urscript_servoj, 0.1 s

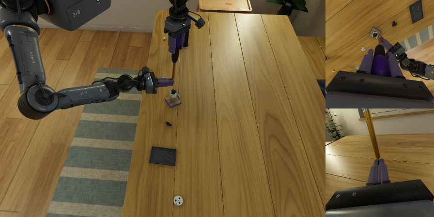R joints 61 38 -115 109 35 -20 -127, 487 32 171, 65 73 -20, 76 -65 7, 2. L joints 124 18 -115 99 -65 30 -18, 490 56 353, 2 -9 -100, -17 -98 9, 34. Torso joints 750. Base. Camera 851 -545 918, -33 47 -81, 82 58 0
servoj([1.0680, 0.6571, -1.9996, 1.9062, 0.6127, -0.3558, -2.2158]) # right
rq_move(249) # right
servoj([2.1722, 0.3163, -2.0095, 1.7260, -1.1403, 0.5154, -0.3212]) # left
rq_move(162) # left
set_torso([0.750])
set_base([0.000, 0.000, 0.0000])

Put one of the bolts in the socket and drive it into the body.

servoj([1.0726, 0.6594, -1.9949, 1.9152, 0.6123, -0.3572, -2.2164]) # right
rq_move(243) # right
servoj([2.1713, 0.3158, -2.0106, 1.7265, -1.1398, 0.5125, -0.3204]) # left
rq_move(255) # left
set_base([0.000, 0.000, 0.0003])
